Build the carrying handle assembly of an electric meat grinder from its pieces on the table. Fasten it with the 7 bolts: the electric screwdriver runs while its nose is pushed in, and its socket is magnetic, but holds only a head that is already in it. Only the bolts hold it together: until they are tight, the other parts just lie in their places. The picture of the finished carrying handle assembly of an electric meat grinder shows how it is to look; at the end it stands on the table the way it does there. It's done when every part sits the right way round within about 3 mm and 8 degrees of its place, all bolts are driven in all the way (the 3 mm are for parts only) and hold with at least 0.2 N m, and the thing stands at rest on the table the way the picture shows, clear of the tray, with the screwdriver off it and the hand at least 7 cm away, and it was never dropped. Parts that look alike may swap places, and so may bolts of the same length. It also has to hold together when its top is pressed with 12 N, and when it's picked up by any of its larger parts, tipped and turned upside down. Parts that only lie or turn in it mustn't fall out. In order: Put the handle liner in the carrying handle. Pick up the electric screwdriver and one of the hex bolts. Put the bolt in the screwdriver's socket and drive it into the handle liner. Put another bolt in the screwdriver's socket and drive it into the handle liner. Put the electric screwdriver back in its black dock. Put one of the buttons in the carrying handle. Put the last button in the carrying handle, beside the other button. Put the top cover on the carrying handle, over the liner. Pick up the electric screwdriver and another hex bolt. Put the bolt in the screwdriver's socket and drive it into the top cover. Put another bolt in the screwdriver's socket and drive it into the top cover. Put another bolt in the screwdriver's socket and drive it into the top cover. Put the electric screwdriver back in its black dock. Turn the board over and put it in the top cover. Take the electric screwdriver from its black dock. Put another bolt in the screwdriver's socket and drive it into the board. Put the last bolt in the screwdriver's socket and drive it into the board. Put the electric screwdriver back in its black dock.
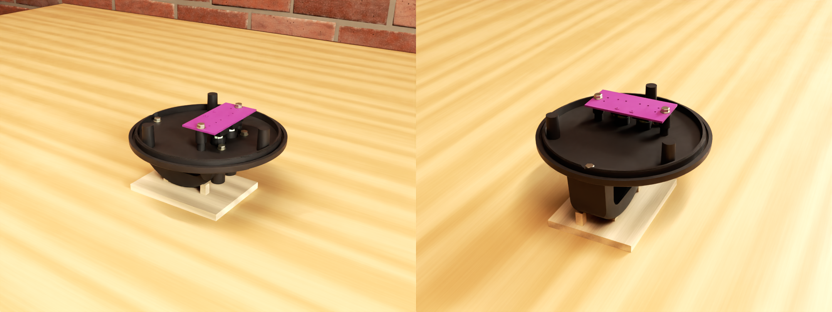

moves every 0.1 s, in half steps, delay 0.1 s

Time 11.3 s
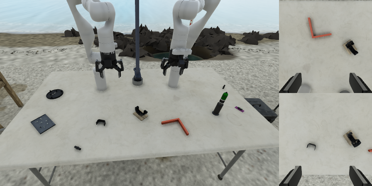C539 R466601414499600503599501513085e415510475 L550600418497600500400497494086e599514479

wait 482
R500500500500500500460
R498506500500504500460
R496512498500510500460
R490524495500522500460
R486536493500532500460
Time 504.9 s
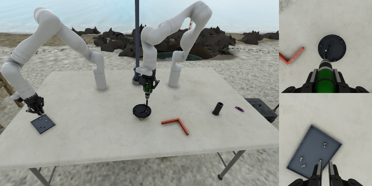C539 R339668408499600500511500599012e388537433 L516626413499600502415498552030e581527453

R490536499498506504500
R498526502
R500516500500500500500
hold
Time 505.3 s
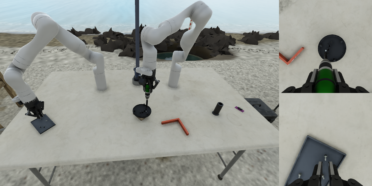C539 R337675408497600499516501599012e386539431 L516626413499600502415498552030e581527453

hold
hold
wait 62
R500502500
R500506500500502500500
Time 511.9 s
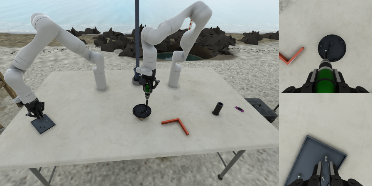C539 R338675408497600500516501599012e386540431 L516626413499600502415498552030e580527453

R500512502
R500514502500502500500
R500514502
R500514500
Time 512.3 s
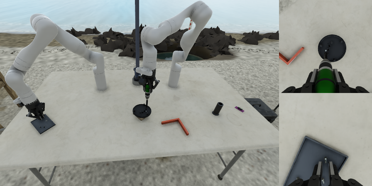C539 R338678408497600500517501599012e385541430 L516626413499600502415498552030e580527453

R500512500
R500506500
hold
R500506500500500500494
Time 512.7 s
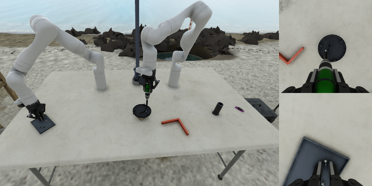C539 R338679408497600500517501599012e384542429 L516626413499600502415498552030e580527453

R500506500500500500494
R500506500500500500494
hold
hold
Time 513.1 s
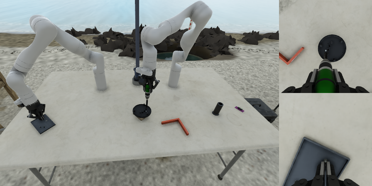C539 R337679408497600499517501599002e384542429 L516626413499600502415498552030e580527453

hold
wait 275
R502502500
R502496500
R502484500
